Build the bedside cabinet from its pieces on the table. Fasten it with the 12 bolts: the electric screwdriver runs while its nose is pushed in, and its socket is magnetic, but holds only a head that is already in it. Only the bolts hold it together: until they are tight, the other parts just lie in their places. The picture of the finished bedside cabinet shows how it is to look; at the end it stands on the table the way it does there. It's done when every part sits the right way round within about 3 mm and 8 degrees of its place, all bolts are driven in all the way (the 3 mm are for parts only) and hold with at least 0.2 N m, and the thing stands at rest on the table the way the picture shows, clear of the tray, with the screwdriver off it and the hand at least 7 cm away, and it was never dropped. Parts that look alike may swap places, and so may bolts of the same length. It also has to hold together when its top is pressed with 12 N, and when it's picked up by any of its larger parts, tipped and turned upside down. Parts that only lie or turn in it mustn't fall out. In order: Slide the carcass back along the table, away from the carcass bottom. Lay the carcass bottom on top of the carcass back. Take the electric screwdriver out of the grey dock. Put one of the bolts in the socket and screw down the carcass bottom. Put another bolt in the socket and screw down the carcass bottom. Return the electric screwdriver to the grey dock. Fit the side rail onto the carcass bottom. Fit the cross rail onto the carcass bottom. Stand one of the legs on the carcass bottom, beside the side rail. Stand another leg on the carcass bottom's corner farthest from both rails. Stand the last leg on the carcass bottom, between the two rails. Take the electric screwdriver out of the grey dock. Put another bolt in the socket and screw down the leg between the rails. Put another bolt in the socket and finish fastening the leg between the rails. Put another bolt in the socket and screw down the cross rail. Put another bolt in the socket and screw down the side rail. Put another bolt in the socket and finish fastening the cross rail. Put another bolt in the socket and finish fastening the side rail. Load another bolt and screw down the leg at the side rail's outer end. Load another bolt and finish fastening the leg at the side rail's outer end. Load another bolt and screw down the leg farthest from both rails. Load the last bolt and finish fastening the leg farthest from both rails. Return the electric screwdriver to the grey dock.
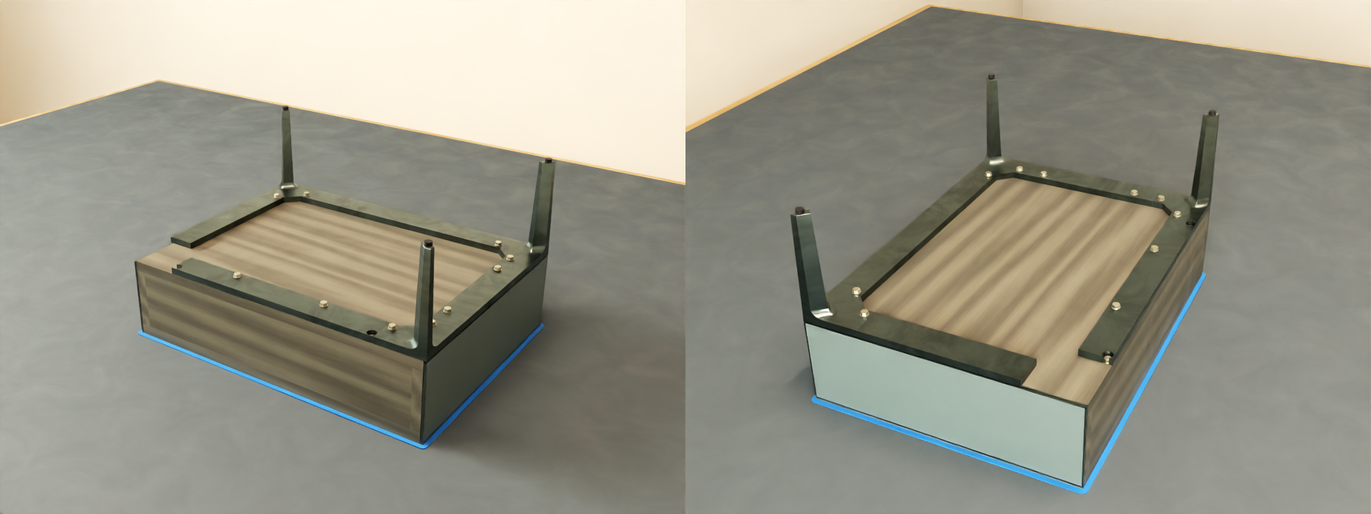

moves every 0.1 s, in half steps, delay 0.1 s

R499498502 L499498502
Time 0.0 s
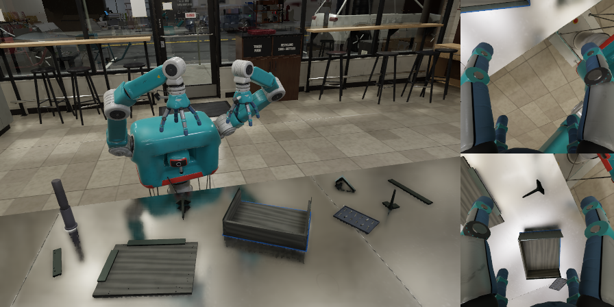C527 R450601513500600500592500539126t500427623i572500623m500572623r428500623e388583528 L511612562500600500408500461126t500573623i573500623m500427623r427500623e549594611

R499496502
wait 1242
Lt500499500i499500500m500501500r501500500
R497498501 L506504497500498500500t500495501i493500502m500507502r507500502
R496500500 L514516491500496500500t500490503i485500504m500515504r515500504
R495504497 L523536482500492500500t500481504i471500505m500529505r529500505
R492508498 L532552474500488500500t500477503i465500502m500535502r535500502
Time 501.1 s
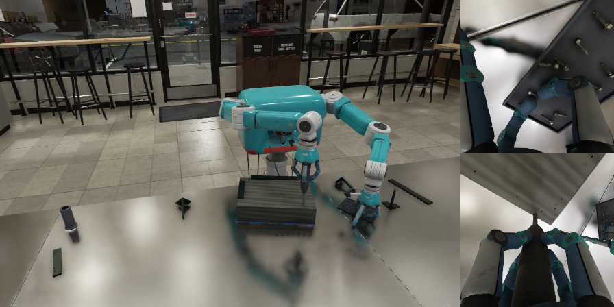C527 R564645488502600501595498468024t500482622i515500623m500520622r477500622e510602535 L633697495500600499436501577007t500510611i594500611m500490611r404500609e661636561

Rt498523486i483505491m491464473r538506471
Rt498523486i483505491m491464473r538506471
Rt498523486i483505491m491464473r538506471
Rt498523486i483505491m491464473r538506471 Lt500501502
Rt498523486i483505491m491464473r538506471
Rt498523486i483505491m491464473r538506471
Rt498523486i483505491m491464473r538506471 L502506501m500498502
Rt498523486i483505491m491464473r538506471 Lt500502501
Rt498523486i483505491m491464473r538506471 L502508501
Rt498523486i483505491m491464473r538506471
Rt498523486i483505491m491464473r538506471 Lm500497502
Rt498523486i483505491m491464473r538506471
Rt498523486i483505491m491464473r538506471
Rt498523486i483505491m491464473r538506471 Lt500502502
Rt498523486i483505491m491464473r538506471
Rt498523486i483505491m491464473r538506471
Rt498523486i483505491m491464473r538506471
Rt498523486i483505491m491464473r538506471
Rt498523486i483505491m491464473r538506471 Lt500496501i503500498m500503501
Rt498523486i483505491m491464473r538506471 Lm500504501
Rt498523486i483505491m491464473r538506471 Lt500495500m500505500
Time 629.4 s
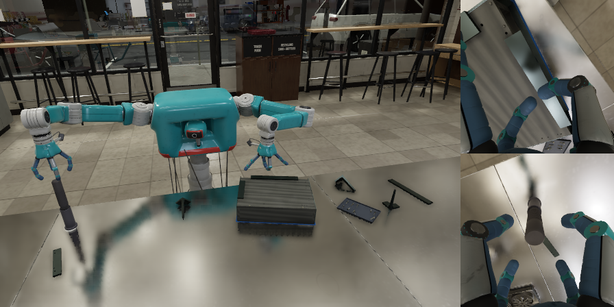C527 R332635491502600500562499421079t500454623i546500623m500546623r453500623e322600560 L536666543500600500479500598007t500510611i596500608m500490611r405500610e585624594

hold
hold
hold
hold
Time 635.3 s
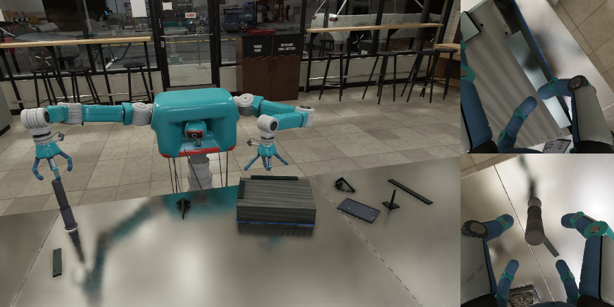C527 R332635491502600500562499421079t500454623i546500623m500546623r453500623e322600560 L536666543500600500479500598007t500510611i596500608m500490611r405500610e585624594

hold
hold
hold
hold
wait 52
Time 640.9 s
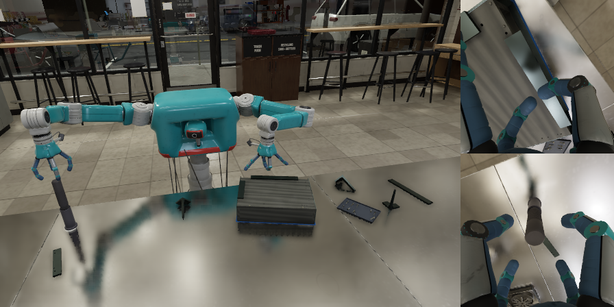C527 R332635491502600500562499421079t500454623i546500623m500546623r453500623e322600560 L536666543500600500479500598007t500510611i596500608m500490611r405500610e585624594

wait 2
Lt500508506i497500503m500493506r501500501
Lt500523513i490500508m500473514r509500506
Lt500545514i482500512m500457515r514500509
Lt500551507i481500512m500448507r519500511
Lt500539500i485500508m500461499r515500508
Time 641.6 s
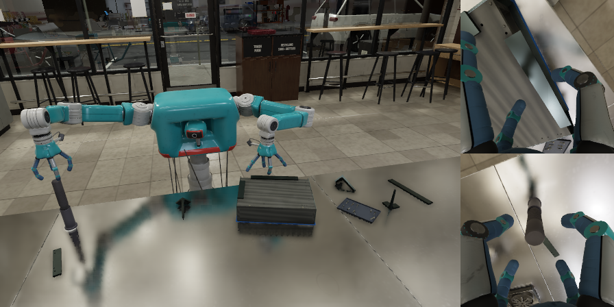C527 R332635491502600500562499421079t500454623i546500623m500546623r453500623e322600560 L536666543500600500479500598068t500542626i585500617m500460627r415500617e585624594

Lt500521497m500476496
Lt500509498
Lm500495498r502500501
Lt500501499
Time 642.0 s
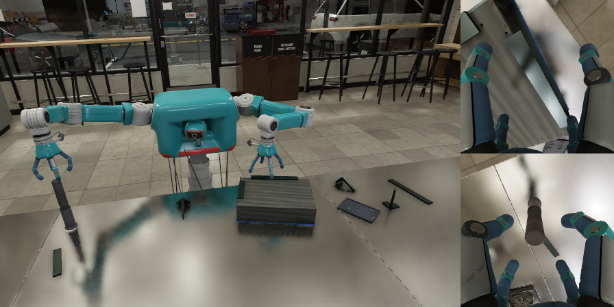C527 R332635491502600500562499421079t500454623i546500623m500546623r453500623e322600560 L536666543500600500479500598126t500573624i574500623m500428624r427500623e585624594

hold
hold
hold
hold
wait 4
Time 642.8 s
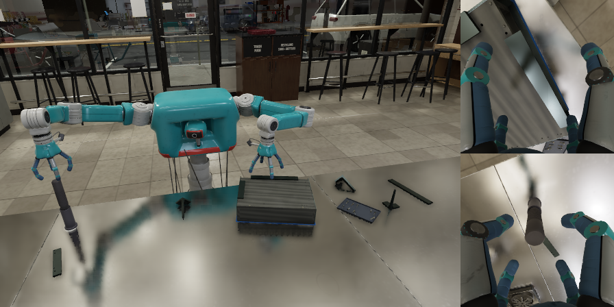C527 R332635491502600500562499421079t500454623i546500623m500546623r453500623e322600560 L536666543500600500479500598126t500572623i573500623m500427623r427500623e585624594

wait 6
Rt500501500i499500500m500499500r501500500
R507496504500496500500
R519496507500492500500
R538496513500486500500t500503500i495500500m500495500r505500500
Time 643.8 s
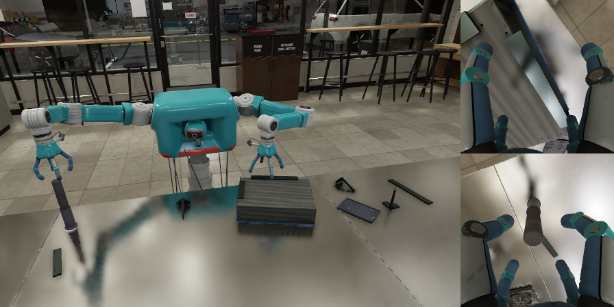C527 R334635492502600500564499423078t500455623i546500623m500546623r454500623e322600561 L536666543500600500479500598126t500572623i573500623m500427623r427500623e585624594

R562492519500478500500t500513499i482500498m500482498r518500498
R580490524500470500500t500521496i471500493m500471493r529500493e503490499
R587490527499466502500t500530490i460500484m500460484r540500484
R588492526499466502500t500520494i475500491m500475491r525500491
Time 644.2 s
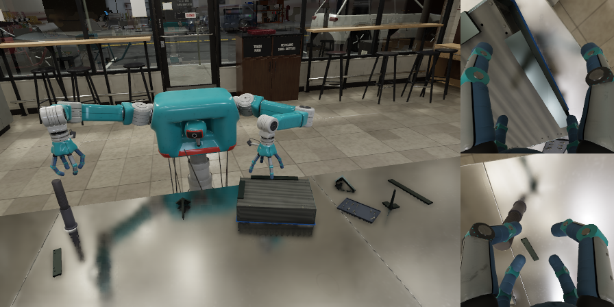C527 R350634496501600500579500438031t500475619i520500617m500520617r480500617e323599561 L536666543500600500479500598126t500572623i573500623m500427623r427500623e585623594

R586492522500468500500t500492504i513500506m500513506r487500506 L499498502
R569492515500474500500t500483508i524500511m500524511r476500511
R544494511500484500500t500484506
R523496508501492498500
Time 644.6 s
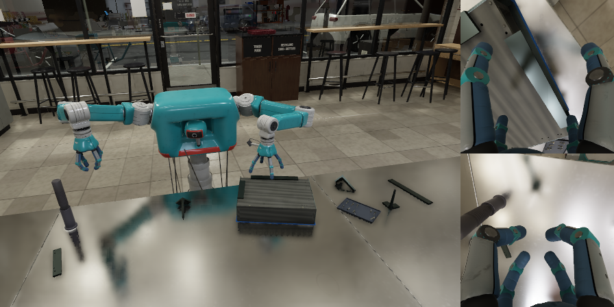C527 R364634500500600500589500454044t500470623i527500622m500527622r473500622e325599558 L536666543500600500479500598126t500572623i573500623m500427623r427500623e585624594

Rt500498500
Ri502500500m500502500
R499496502500500500500
hold
hold
R499496502
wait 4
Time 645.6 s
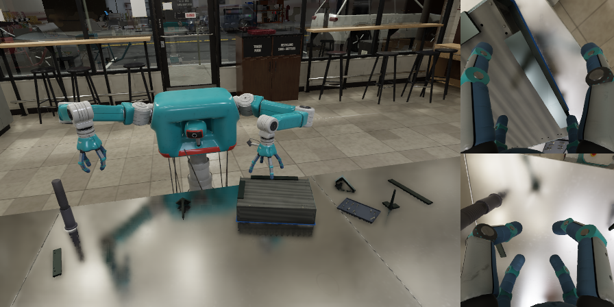C527 R366634500501600501590500456054t500466623i534500623m500534623r467500623e326599557 L536666543500600500479500598126t500572623i573500623m500427623r427500623e585624594

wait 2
B499500500
B492500498
R495496506 L497496501 B479500495
R488494514500502500500 L491494500498502499500 B465500491
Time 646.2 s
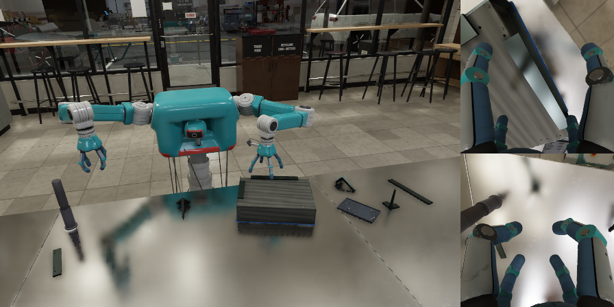C527 R365634504500600501589500455054t500466623i534500623m500534623r467500623e324599562 L535666546500600500480500598126t500572623i573500623m500427623r427500623e584624598

R485494517 L488494498498504499500 B454500487
R484496514498504499500 L489496494 B447500484
R486496510 L489496494500502500500 B443500483
R489496508499502502500 L490496497 B444500483
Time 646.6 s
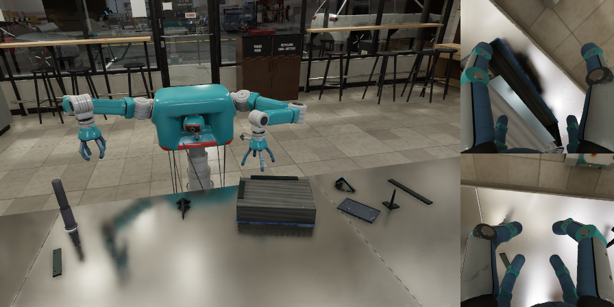C527 R353634532501600500587499451054t500466623i534500623m500534623r467500623e316599591 L525666564500600500485500599126t500572623i573500623m500427623r427500623e577624613

R495498506 L494498499500502500500 B451500483
L499500497 B461499484
R503500495 L503500499 B473499487
R505498494 L506498501500498500500 B488499487
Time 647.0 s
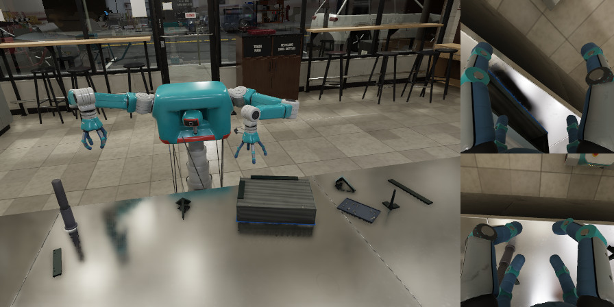C527 R347634551500600500586500448054t500466623i534500623m500534623r467500623e312599611 L520666579501600500488500599126t500572623i573500623m500427623r427500623e573624627

R502498496 L503498499 B502499482
R489500503501502498500 L491498491500502500500 B513498472
R476500517501504498500 L480498483500506500500 B523498460
R466498530500508500500 L470498480500508500500 B531496453
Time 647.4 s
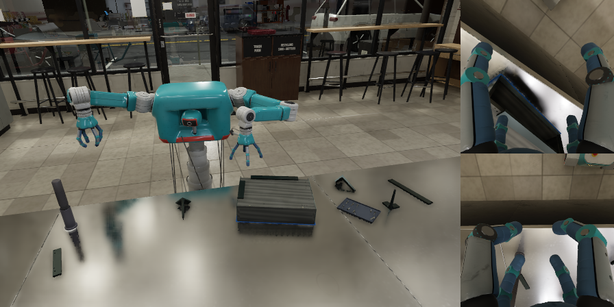C527 R334633559500600500579500438054t500466623i534500623m500534623r467500623e305598622 L509666566500600499500501600126t500572623i573500623m500427623r427500623e566624607

R472500524 L471498483500508500500 B535495452
R483496516500504500500 L480498492 B536494453
R493494505500502500500 L493496501 B534492460
R503498490500498500500 L505498507500496500500 B529490470
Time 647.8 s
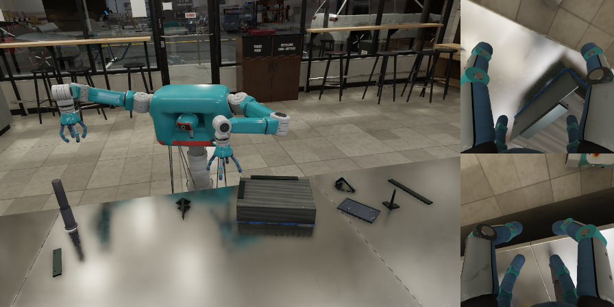C527 R313634570500600500564500423054t500466623i534500623m500534623r467500623e299598637 L485666540500600499521501598126t500572623i573500623m500427623r427500623e552625574

R512498472500494500500 L520496513500494500500 B522489484
R522496457500490500500 L534496518500490500500 B513487502
R531494449500486500500e514500439 L547494522500486500500 B507486517
R535492450499486502500 L548494525499488502500 B508487522
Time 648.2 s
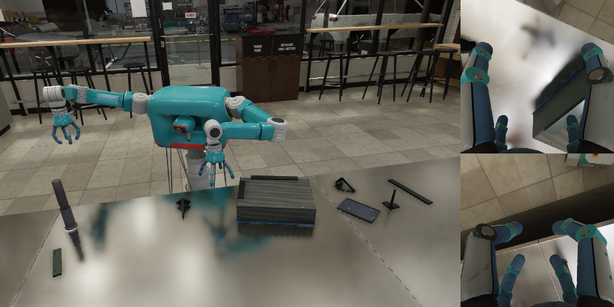C527 R312634561501600501565500424054t500466623i534500623m500534623r467500623e299599630 L484666533501600500519500598126t500572623i573500623m500427623r427500623e550624560

R527496460499490502500 L537498519500492500500 B513488529
R527502460500492500500 L534500513500490500500 B519488548
R543498448500488500500 L548498520500488500500 B525490568
R559494438500484500500 L562498528500486500500 B529492584
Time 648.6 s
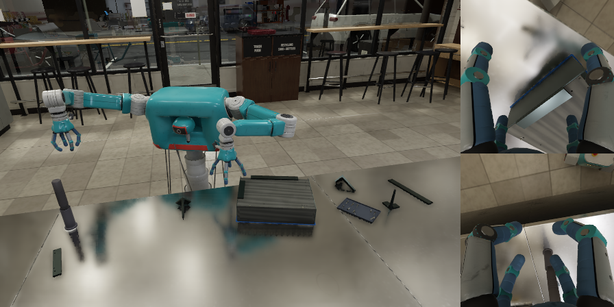C527 R324634537500600500576500435054t500466623i534500623m500534623r467500623e304599603 L499666535500600499505501600126t500572623i573500623m500427623r427500623e563623567

R563498440500486500500 L559500529502484501500 B532494595
R554498456500488500500 L548498529502488501500 B534497601
R542496475500492500500 L537496524500492500500 B534500600
R526498493 L521498511 B534503591
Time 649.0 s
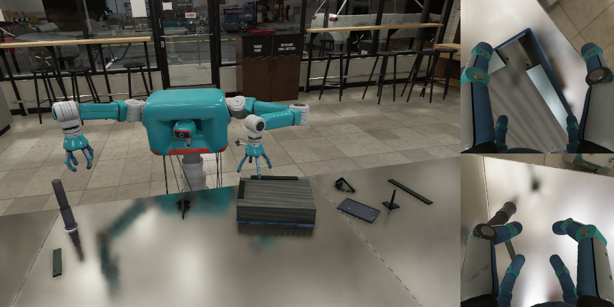C527 R358634497501600501591500459054t500466623i534500623m500534623r467500623e319600563 L526666545500600499476501597126t500572623i573500623m500427623r427500623e578620589

R498498512497504501500 L503496495500504500500 B532506577
R472496524498508499500 L491496477500508500500 B529509560
R454496532500512500500e454492532 L485496463501512498500 B525511540
R433496537500516500500 L475496449501516498500e483514437 B519513516
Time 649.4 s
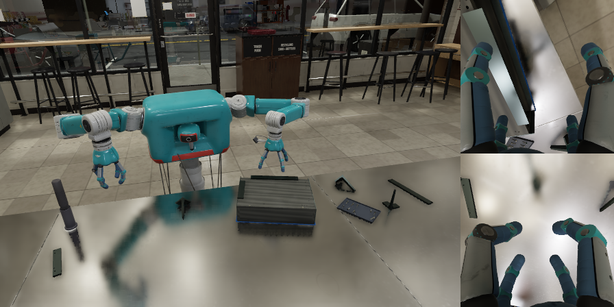C527 R395634470500600501598500481054t500466623i534500623m500534623r467500623e343599515 L548666555500600500455500589126t500572623i573500623m500427623r427500623e585621616

R421498535500518500500 L468496440500518500500 B512515502
R425494535500516500500 L470494450498516499500 B506516492
R446496530500512500500 L476498467498512499500
R473496517 L487496482
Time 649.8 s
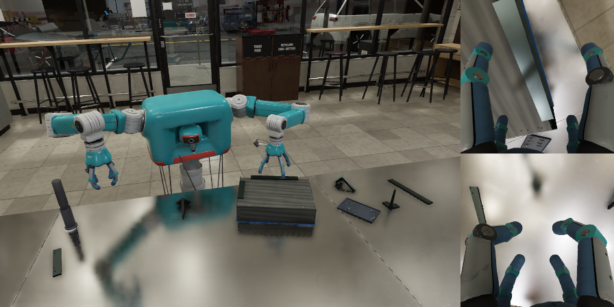C527 R382634473500600501595500470054t500466623i534500623m500534623r467500623e331598521 L543666541500600500465500594126t500572623i573500623m500427623r427500623e582623601

R495496504 L496496498
R508496497500498500500 L505498507500498500500
R509498496 L505498507
R505498498 L502498505
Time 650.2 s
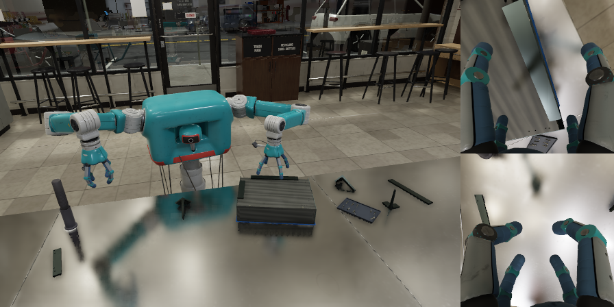C527 R382634474500600501595500470054t500466623i534500623m500534623r467500623e331598521 L543666541500600500465500594126t500572623i573500623m500427623r427500623e582623601

hold
hold
hold
R499498502 B500500500
